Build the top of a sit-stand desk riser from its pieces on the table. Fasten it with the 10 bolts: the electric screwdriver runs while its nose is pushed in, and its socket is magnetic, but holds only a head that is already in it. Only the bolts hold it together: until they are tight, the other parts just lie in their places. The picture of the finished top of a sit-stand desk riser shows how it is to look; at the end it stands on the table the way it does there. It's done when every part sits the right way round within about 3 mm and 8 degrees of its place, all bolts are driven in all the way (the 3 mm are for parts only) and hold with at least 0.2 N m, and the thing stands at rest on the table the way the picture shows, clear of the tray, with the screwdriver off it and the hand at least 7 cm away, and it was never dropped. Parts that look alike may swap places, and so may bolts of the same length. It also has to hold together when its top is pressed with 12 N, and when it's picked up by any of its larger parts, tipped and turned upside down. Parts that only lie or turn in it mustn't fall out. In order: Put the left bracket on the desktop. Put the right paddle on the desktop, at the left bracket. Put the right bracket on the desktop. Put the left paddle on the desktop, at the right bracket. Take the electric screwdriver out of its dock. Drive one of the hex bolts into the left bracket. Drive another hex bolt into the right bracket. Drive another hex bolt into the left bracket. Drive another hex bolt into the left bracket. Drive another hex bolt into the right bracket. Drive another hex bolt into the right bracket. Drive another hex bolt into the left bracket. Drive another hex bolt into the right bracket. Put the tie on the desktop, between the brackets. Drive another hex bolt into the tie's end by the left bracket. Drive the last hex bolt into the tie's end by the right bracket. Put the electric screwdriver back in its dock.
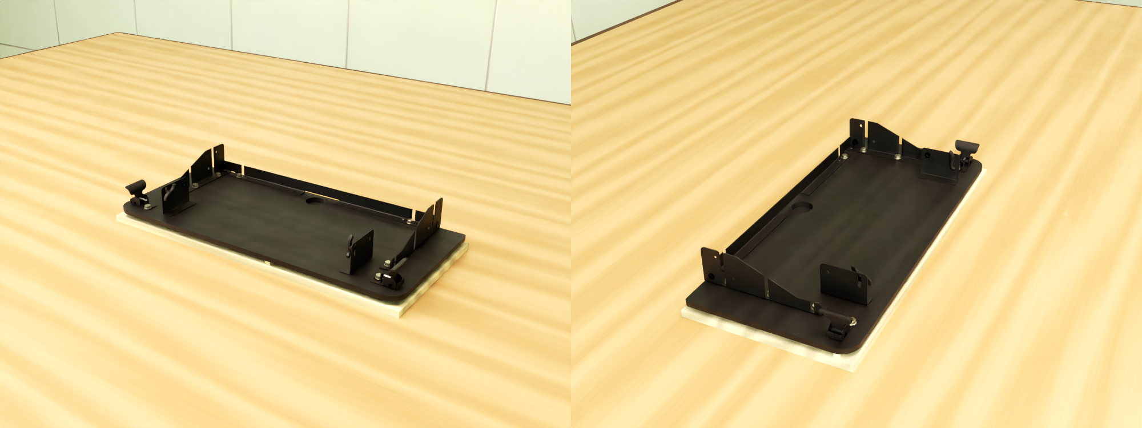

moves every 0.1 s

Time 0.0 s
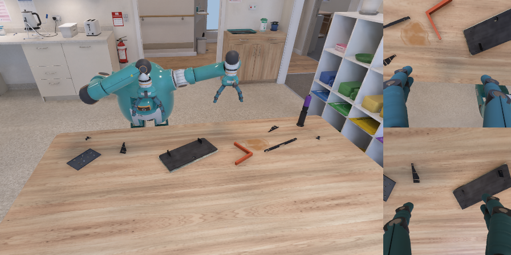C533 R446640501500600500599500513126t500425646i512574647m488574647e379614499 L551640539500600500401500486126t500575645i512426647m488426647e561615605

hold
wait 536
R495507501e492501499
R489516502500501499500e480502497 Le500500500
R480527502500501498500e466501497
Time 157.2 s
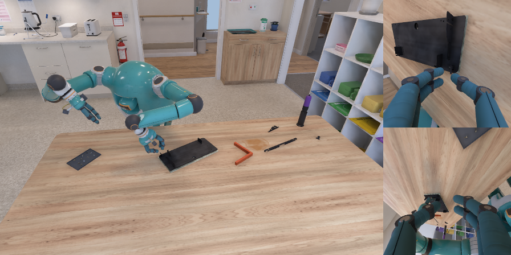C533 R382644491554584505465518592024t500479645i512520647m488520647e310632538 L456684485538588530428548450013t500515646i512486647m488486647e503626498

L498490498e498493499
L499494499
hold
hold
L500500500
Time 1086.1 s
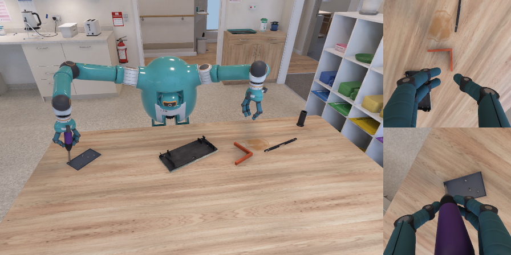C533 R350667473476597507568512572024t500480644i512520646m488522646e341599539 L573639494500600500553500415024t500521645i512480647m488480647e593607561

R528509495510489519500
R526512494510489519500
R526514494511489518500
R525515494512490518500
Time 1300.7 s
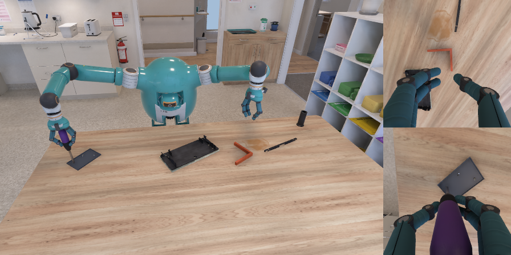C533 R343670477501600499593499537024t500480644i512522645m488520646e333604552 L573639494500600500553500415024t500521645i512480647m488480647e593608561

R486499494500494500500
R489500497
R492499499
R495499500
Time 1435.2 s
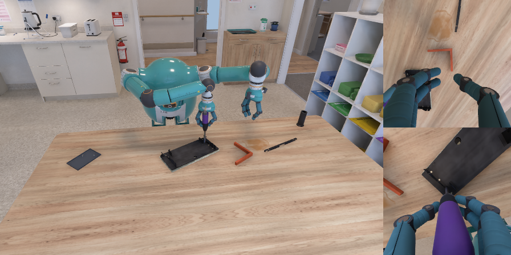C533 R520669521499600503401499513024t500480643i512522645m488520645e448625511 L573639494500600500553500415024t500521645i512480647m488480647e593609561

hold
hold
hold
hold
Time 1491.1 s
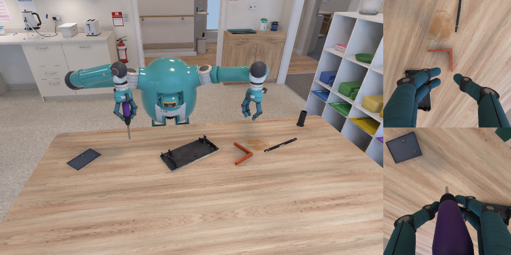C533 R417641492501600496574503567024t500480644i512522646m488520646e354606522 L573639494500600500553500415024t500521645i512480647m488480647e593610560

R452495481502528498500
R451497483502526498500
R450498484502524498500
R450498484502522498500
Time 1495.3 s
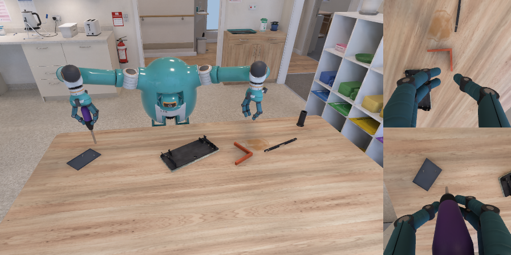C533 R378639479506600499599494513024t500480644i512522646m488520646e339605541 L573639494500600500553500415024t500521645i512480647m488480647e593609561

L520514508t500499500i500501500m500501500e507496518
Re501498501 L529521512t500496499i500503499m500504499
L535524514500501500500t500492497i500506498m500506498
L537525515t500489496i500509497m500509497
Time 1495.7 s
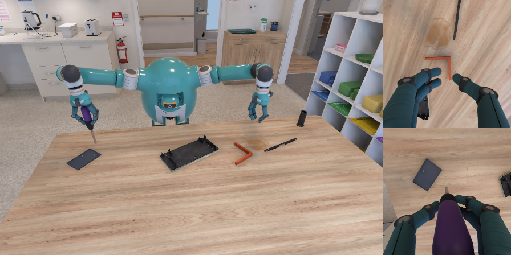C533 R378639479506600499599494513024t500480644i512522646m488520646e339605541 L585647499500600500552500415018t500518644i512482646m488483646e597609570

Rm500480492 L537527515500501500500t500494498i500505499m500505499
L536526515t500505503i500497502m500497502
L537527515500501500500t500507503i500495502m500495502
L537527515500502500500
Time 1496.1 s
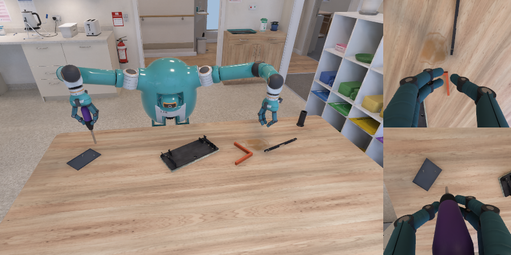C533 R378639479506600499599494513024t500480644i512522646m488520646e339605541 L601659506500600501551500414015t500516645i512484646m488485646e600609580

L536527515t500502501i500499501
L536526515499501499500
L536526514
L536527514500501500500
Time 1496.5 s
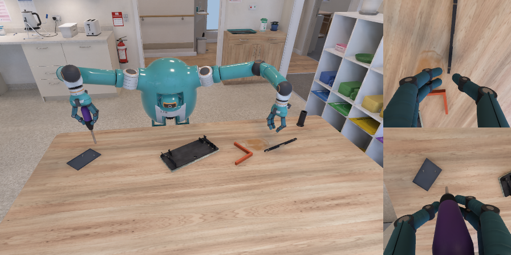C533 R378639479506600499599494513024t500480644i512522646m488520646e339605541 L616671512501600500549500413018t500518646i512483647m488483646e601610585

L535528514500501500500
L532531514500501500500
L527532513
L517531508
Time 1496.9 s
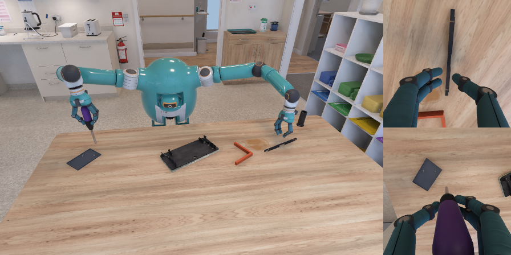C533 R378639479506600499599494513024t500480644i512522646m488520646e339605541 L630684518500600501548501412018t500518646i512483647m488483646e602613586

L508527503
L502520501
L500512501
L499506500
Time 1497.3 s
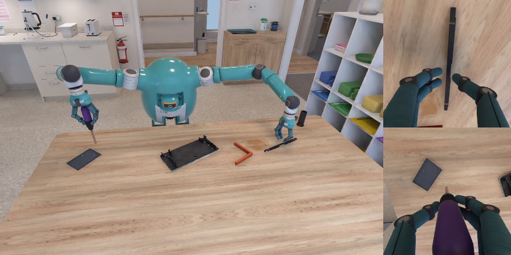C533 R378639479506600499599494513024t500480644i512522646m488520646e339605541 L632693519500600501548500412018t500518646i512483647m488483646e602616585

hold
hold
hold
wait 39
L501501500
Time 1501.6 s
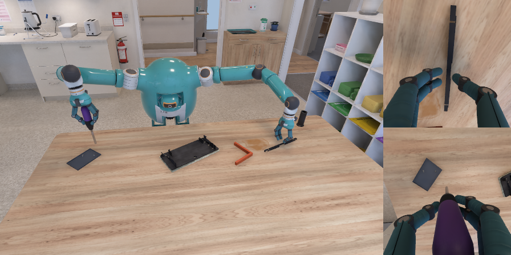C533 R378639479506600499599494513024t500480644i512522646m488520646e339605541 L632693519500600500548500412018t500518646i512483647m488483646e602616584

Ri500475489 L501503500500501500500
L501507499
L501511499
L502512499
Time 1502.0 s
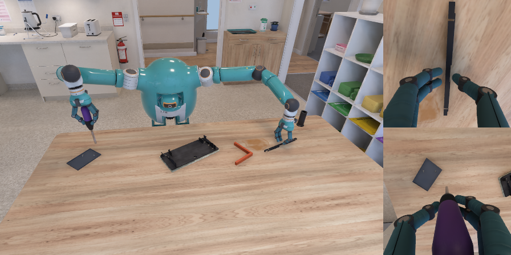C533 R378639479506600499599494513024t500480644i512522646m488520646e339605541 L632697518500600501547500412018t500518646i512483647m488483646e602617583

L501510500
L500508500
L500506500
L501503499t500499500i500501500m500501500
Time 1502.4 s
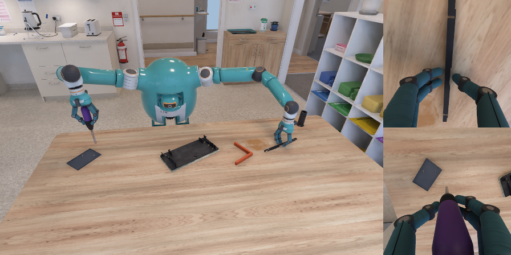C533 R378639479506600499599494513024t500480644i512522646m488520646e339605541 L633700518500600501547500412018t500518646i512483647m488483646e602619582

L501501498
L501499497t500498499i500502499
L502497497t500492497i500507497m500506498
L502496497t500485494i500512495m500511496
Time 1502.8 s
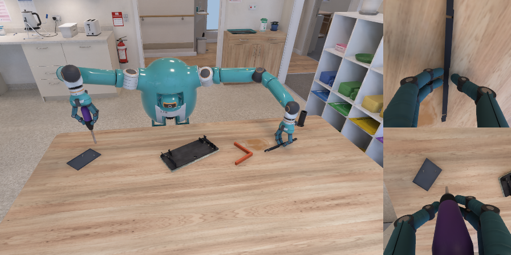C533 R378639479506600499599494513024t500480644i512522646m488520646e339605541 L633699517500600500547500412010t500514644i512487645m488486646e602619581

L502498497t500481491i500516494m500515494
L501500498t500486494i500511496m500511496
L501502498t500511505i500492504m500493503
L500504499t500514507
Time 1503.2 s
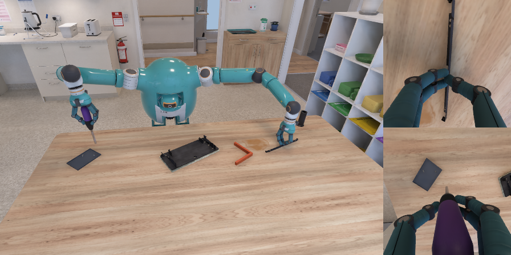C533 R378639479506600499599494513024t500480644i512522646m488520646e339605541 L634699516500600500547500412000t500506642i512492644m488492644e602620580

L500504500t500515507
L500504501500500500500t500510504
Lt500503501m500499501
Lt500499499
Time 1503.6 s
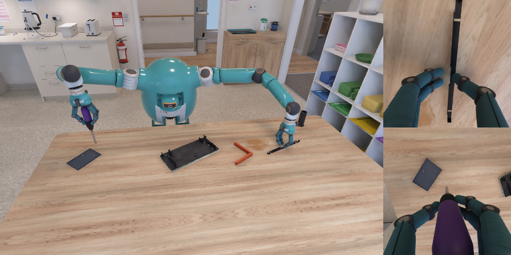C533 R378639479506600499599494513024t500480644i512522646m488520646e339605541 L634700516500600500547500412015t500518646i512486647m488486647e602620580

Lt500497499
hold
hold
hold
Rt500527487
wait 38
Rm500480493
hold
L500499500t500503500i500497500m500497500
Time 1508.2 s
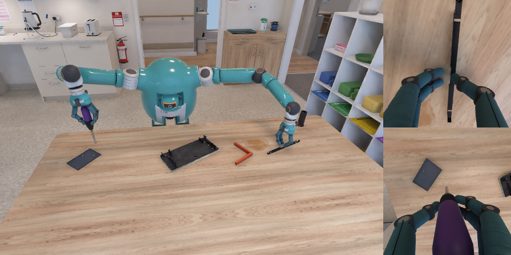C533 R378639479506600499599494513024t500480644i512522646m488520646e339605541 L634700516500600500547500412012t500515646i512486647m488486647e602620580

L499494500
Rm500480492 L498489500t500504500i500496500m500496500
L490487500t500506500i500493500m500493500
L482488500t500503500i500496500m500496500
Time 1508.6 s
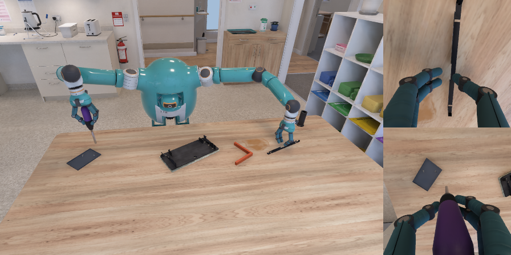C533 R378639479506600499599494513024t500480644i512522646m488520646e339605541 L632696516500600500547500412020t500519646i512482647m488482647e602618582

L481491500t500505500i500495500m500495500
L484495499
L488497499
L492498500
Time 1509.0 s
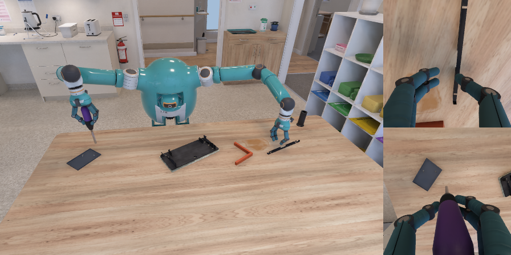C533 R378639479506600499599494513024t500480644i512522646m488520646e339605541 L625693516501600500547500412030t500524646i512477647m488477647e602615584

hold
L499500500
hold
hold
hold
Ri500475490
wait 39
L500501500
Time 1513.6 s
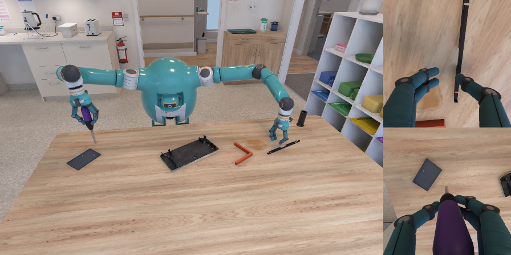C533 R378639479506600499599494513024t500480644i512522646m488520646e339605541 L624693516500600500547500412030t500524646i512477647m488477647e602615585

L500502500e499497499
L500504500
L500504500
L500506501
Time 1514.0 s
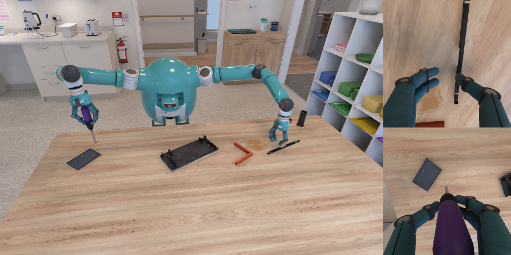C533 R378639479506600499599494513024t500480644i512522646m488520646e339605541 L624695516500600500547500412030t500524646i512477647m488477647e602615584

L500506500
L500506500
L500506500
L500506500
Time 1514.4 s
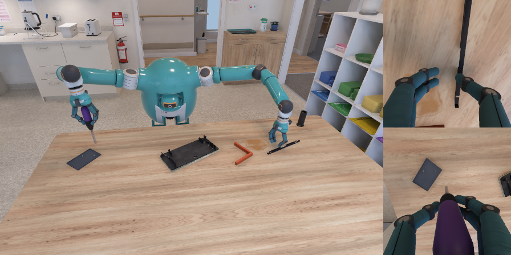C533 R378639479506600499599494513024t500480644i512522646m488520646e339605541 L624697516500600500547500412030t500524646i512477647m488477647e602616583

L500506500
L500505500
L500504501
L501503501
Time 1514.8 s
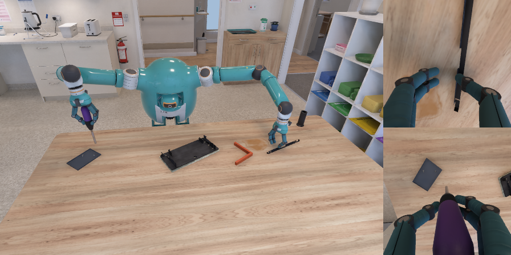C533 R378639479506600499599494513024t500480644i512522646m488520646e339605541 L624699516500600500547500412030t500524646i512477647m488477647e602616583

L500499500
hold
hold
hold
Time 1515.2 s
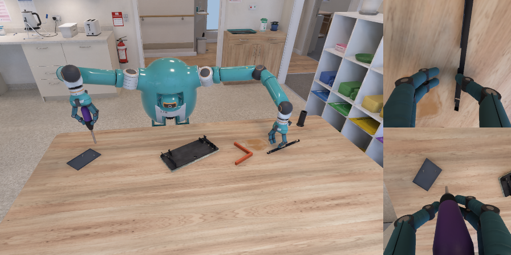C533 R378639479506600499599494513024t500480644i512522646m488520646e339605541 L624699516500600500547500412030t500524646i512477647m488477647e602616583

hold
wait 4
L501500500
hold
L500501501
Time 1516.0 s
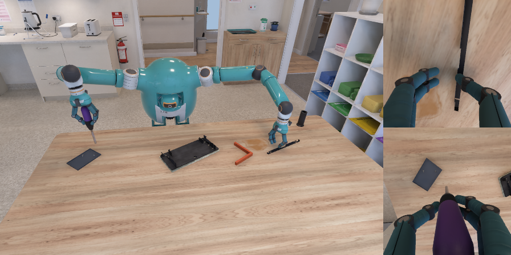C533 R378639479506600499599494513024t500480644i512522646m488520646e339605541 L624699516500600500547500412030t500524646i512477647m488477647e602616583

L500501502
L499501503
L498501503
L498502503
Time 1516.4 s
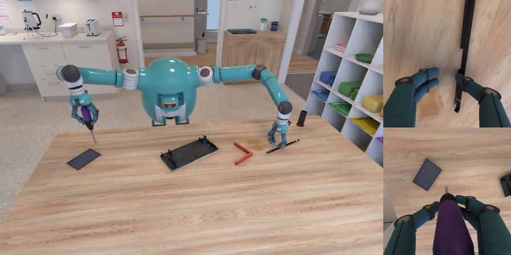C533 R378639479506600499599494513024t500480644i512522646m488520646e339605541 L623699517500600500547500412030t500524646i512477647m488477647e602616584

L499503503
L499503503
L499502502
L499502501
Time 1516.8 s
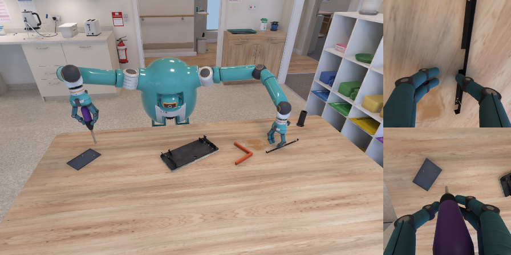C533 R378639479506600499599494513024t500480644i512522646m488520646e339605541 L623700518501600500547500412031t500525646i512477647m488477647e602616585

L498501502
L498499503t500499500
L499495503
L500490502
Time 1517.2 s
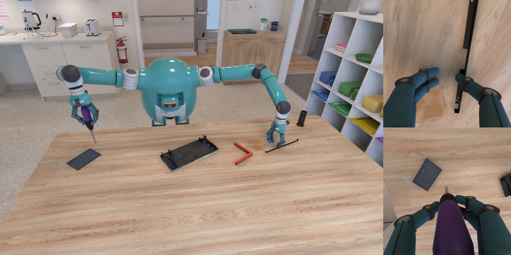C533 R378639479506600499599494513024t500480644i512522646m488520646e339605541 L622699519501600500547500412030t500524646i512477647m488477647e602615586

L499492501
L499497500
hold
hold
Ri500476490
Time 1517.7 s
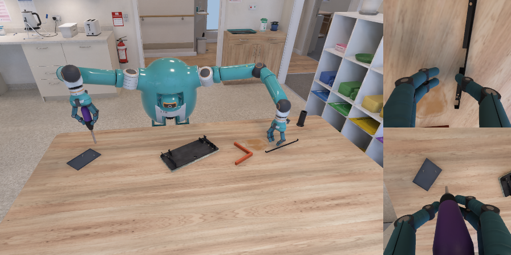C533 R378639479506600499599494513024t500480644i512522646m488520646e339605541 L622697519500600500547500412030t500524646i512477647m488477647e602614586

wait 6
L502498499t500497499i500502499m500502499
L505494498t500491497i500507498m500507498
L512492496502500501500t500484494i500513496m500512496
L520493494504500502500t500476489i500519493m500519493
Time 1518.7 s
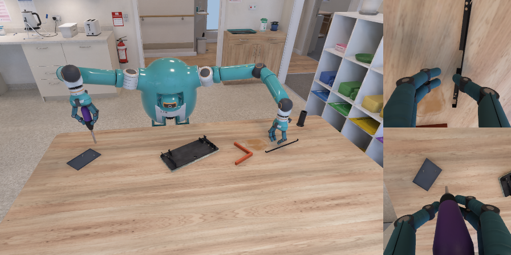C533 R378639479506600499599494513024t500480644i512522646m488520646e339605541 L625695518500600501547501412016t500516643i512483645m488483645e602615585

L521495493504500502500t500480491i500517494m500516494
L518496494503500502500t500482491i500516494m500516494
L514497495502500501500t500490497i500511497m500511497
L510499497502500500500t500495499i500507499m500507499
